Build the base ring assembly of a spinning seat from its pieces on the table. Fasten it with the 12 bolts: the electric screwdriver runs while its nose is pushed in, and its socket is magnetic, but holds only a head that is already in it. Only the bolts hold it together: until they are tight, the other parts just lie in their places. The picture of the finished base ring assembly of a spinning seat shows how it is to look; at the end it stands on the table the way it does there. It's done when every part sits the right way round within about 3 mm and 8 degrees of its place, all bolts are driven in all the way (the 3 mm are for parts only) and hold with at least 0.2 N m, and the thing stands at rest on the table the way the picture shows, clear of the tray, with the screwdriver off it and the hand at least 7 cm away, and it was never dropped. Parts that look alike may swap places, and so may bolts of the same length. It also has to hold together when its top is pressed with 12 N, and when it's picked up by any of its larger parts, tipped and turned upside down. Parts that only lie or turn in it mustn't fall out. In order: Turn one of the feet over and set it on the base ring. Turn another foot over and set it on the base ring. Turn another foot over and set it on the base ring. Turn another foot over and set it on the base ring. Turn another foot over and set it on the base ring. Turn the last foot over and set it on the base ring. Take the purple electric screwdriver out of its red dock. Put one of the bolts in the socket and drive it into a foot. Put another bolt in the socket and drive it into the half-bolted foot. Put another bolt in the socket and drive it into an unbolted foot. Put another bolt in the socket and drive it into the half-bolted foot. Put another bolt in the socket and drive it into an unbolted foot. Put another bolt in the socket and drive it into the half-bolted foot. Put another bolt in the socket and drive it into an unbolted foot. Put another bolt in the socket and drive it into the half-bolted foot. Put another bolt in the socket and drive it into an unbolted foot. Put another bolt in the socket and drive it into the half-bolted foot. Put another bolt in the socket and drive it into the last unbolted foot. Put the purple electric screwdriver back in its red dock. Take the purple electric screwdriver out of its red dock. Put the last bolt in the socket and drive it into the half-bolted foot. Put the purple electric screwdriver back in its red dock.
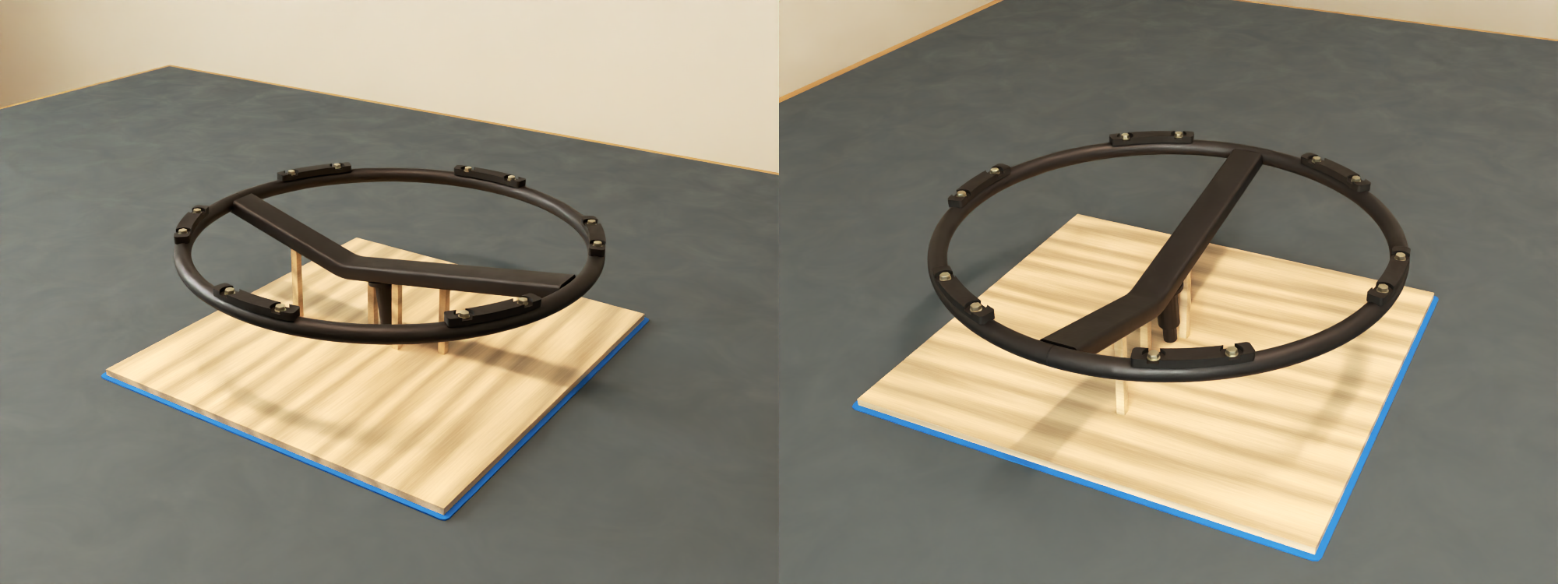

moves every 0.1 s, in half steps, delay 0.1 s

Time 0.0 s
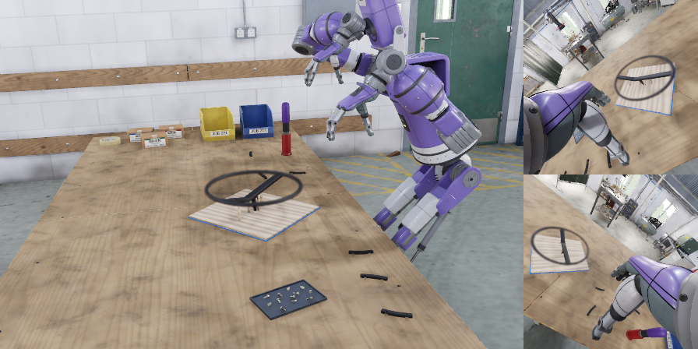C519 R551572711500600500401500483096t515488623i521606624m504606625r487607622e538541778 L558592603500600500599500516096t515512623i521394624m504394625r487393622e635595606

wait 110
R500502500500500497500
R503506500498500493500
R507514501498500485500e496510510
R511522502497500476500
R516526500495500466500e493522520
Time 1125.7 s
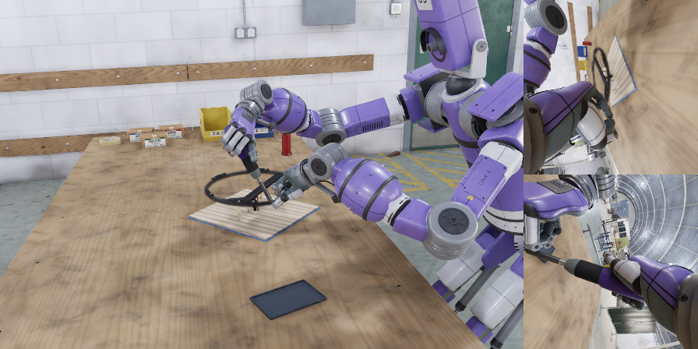C519 R473591546438570463527476407000t565596578i521540587m505534578r489529566e545594627 L501623548423564502490490401002t518466607i519442608m507456567r490458560e590613484

Li499499500m499500505r500501505
Lm500500505r500501504
Lm500500502
Lm500500502
hold
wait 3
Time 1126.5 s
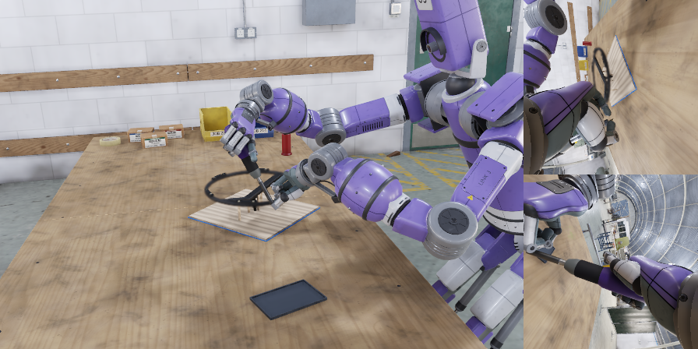C519 R473591547438570464527475407000t565596578i521540587m505534578r489529566e545593627 L501623548423564502490490401004t517467606i518439608m506456574r490460566e590613484

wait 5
R500496500 L503500500
R497490500 L508498499
R494482500 L515494498
R489474504 L521488497
R488474514 L527480500
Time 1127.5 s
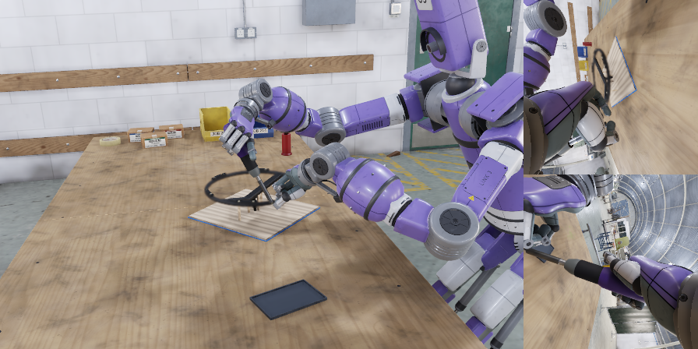C519 R472589547438570464527476407000t565596578i521540587m505534578r489529566e545591626 L504622548423564502490490401004t517467606i518439608m506456574r490460566e591613483

R491482537500502503500 L531468501
R496492565503504505500e505506555 L537454500
R502496592505504510500 L545436497
R508496606505504510500 L547432498
R509496611504504511500 L534444498
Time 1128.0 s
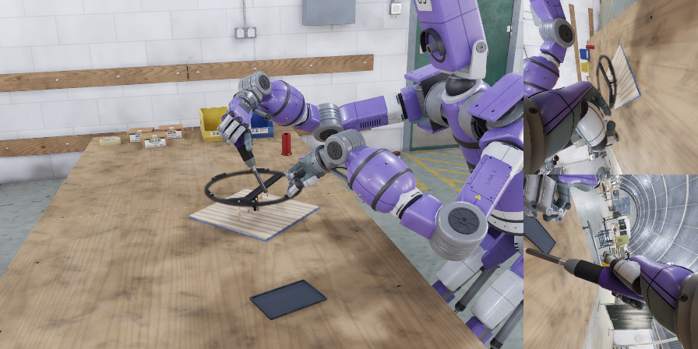C519 R471586559435567466526478406000t565596578i521540587m505534578r489529566e545592635 L512613547423564502490490401004t517467606i518439608m506456574r490460566e592611479

R506496612504504511500 L518466500
R500498609505504512500 L507486501
R497498609506504511500 L503496500
R498498608505504510500
R503496612505506510500
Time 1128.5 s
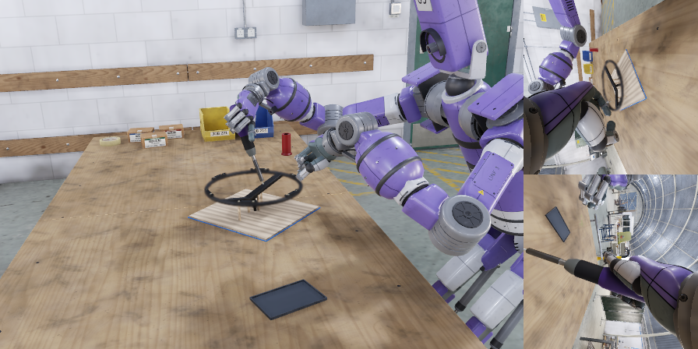C519 R471585590425560471525485404000t565596578i521540587m505534578r489528566e553596658 L517605547423564502490490401004t517467606i518439608m506456574r490460566e592607477

R508498609505504510500
R510498610504504511500e544500565
R508500609504504511500
R504500610505506510500
R503502609505504510500
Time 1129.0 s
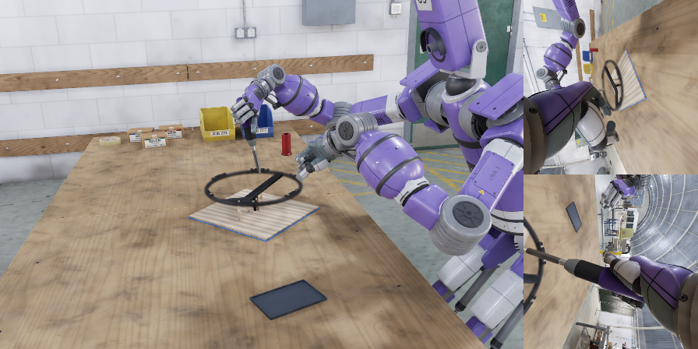C519 R472585619418552476522491403000t565596578i521540587m505534578r489528566e564597673 L517605547423564502490490401004t517467606i518439608m506456574r490460566e592607477

R503500609505504510500
R506500609505506512500
R506500609505506512500
R501502610505506510500
R500504606505504510500
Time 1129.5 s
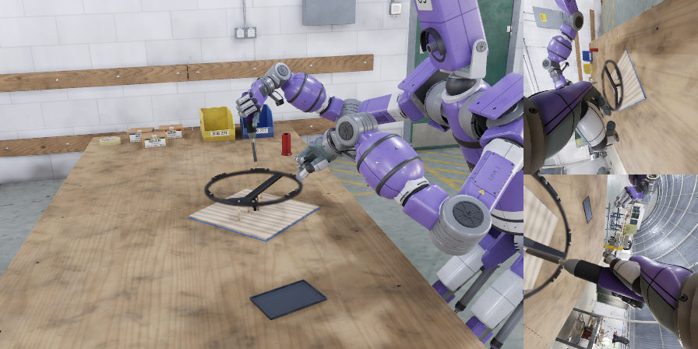C519 R473585647412543482519497402000t565596578i521540587m505534578r489528565e573596682 L517605547423564502490490401004t517467606i518439608m506456574r490460566e592607477

R500510594503504508500
R502520568503504505500r500503493e519496514
R501534538
R499538510 L500500500
R500530497
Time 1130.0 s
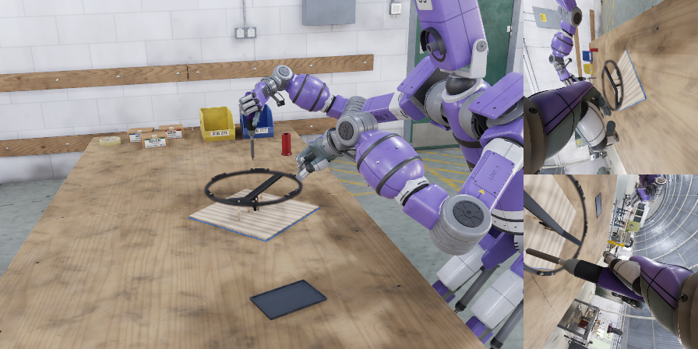C519 R473590665409538485516500401000t565596578i521540587m505534578r489528565e577597685 L517605547423564502490490401004t517467606i518439608m506456574r490460566e592607477

R501516496
hold
hold
R500498500
hold
R500498500500500500500
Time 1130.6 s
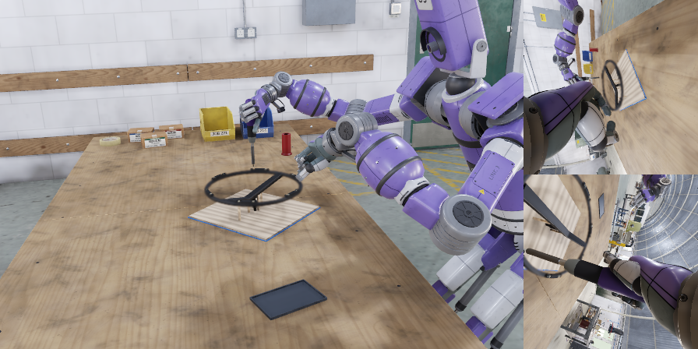C519 R473593665409539485516500401000t565596578i521540587m505534577r489528565e577598685 L517605547423564502490490401004t517467606i518439608m506456574r490460566e592607477

hold
hold
hold
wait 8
R503502500
R504510501
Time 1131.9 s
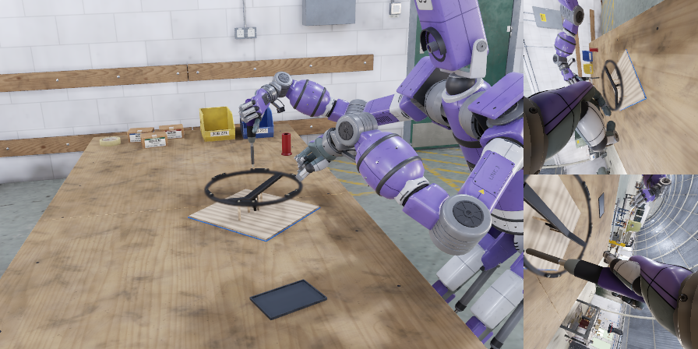C519 R473593665409538485516500401000t565596578i521540587m505534577r489528565e577599685 L517605547423564502490490401004t517467606i518439608m506456574r490460566e592607477

R504514501
hold
hold
R500500500
R500502500
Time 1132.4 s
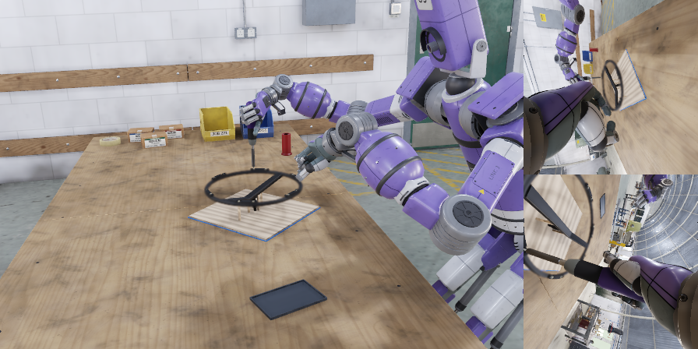C519 R473595665409538485516500401000t565596578i521540587m505534577r489528565e578600685 L517605547423564502490490401004t517467606i518439608m506456574r490460566e592607477

R501504498
hold
hold
R500500500
hold
hold
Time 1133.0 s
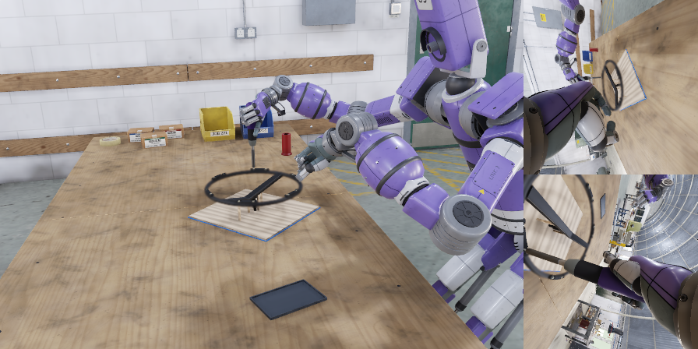C519 R473596665409538485516500401000t565596578i521540587m505534577r489528565e578600685 L517605547423564502490490401004t517467606i518439608m506456574r490460566e592607477

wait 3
R501500498
R501502498
R500504500
R500504500
R498506499
R497508497
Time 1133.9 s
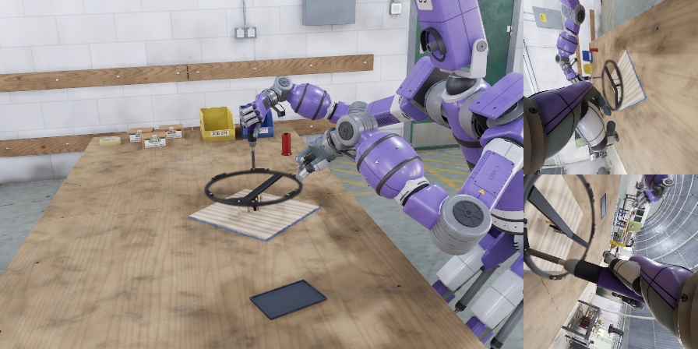C519 R473597665409538485516500401000t565596578i521540587m505534577r489528565e578600685 L517605547423564502490490401004t517467606i518439608m506456574r490460566e592607477

R496512499m500502491
R494514500
hold
hold
Rm500502491
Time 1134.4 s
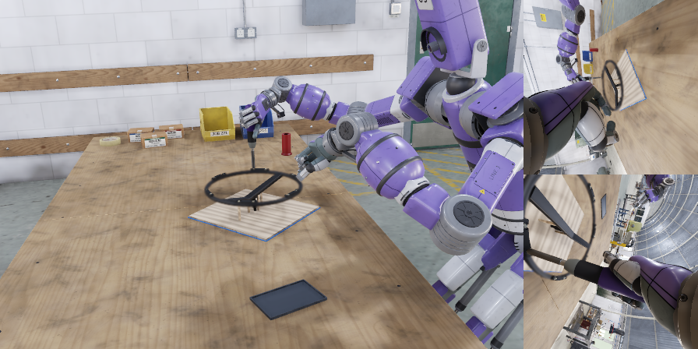C519 R473598664409539485516500401000t565596578i521540587m505533577r489528565e578600684 L517605547423564502490490401004t517467606i518439608m506456574r490460566e592607477

Ri501499491
R498508499r499503493
hold
Ri500499491m501502490
Rr500503493
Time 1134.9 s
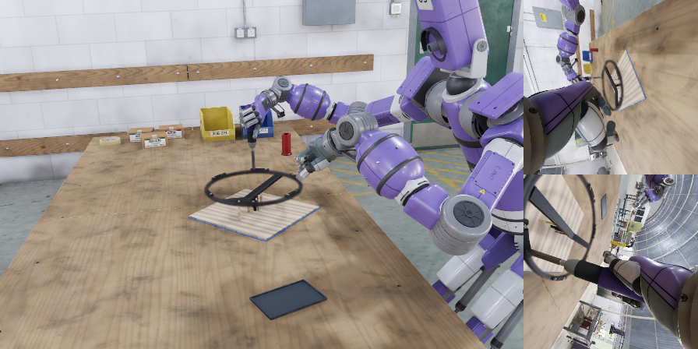C519 R473598664409539485516500401000t565596578i521540587m505533577r489528564e578600684 L517605547423564502490490401004t517467606i518439608m506456574r490460566e592607477

hold
hold
Rr500503493
hold
R498508499
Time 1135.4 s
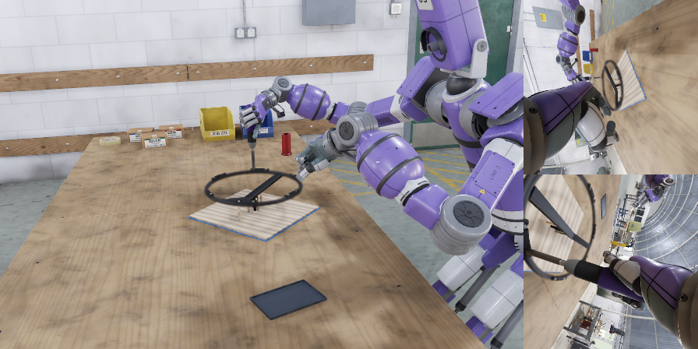C519 R473598664409539485516500401000t565596578i521539587m505533577r489528564e578600684 L517605547423564502490490401004t517467606i518439608m506456574r490460566e592607477

hold
hold
hold
hold
R497508500
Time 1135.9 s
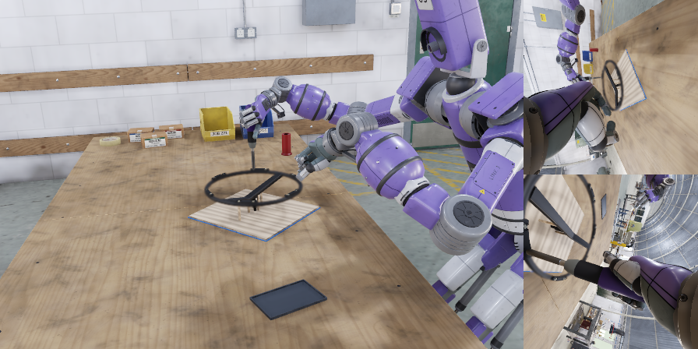C519 R473598664409539485516500401000t565596578i521539587m505533577r489527564e578601684 L517605547423564502490490401004t517467606i518439608m506456574r490460566e592607477

hold
hold
hold
hold
hold
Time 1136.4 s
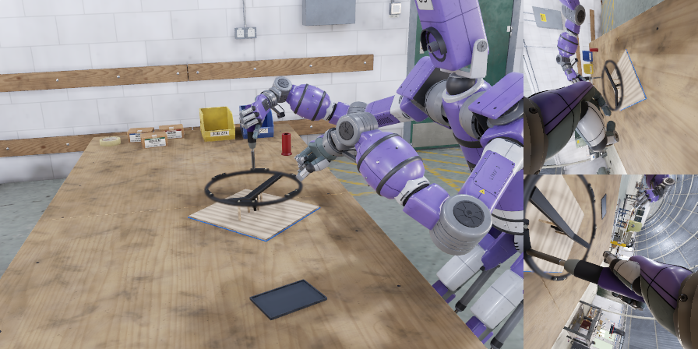C519 R473598664409539485516500401000t565596578i521539587m505533577r489527564e578601684 L517605547423564502490490401004t517467606i518439608m506456574r490460566e592607477

R497510500
R499512502
hold
R497510500
R498510499r500503493
